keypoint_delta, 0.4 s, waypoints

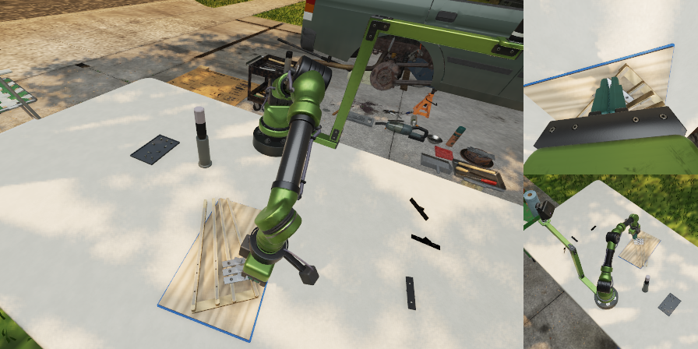R 30 519 221, -9 100 4, -38 0 -93, 6. Camera 562, 6 69 72, 100 -8 0

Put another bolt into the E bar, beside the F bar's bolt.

R500503500498499494503499505
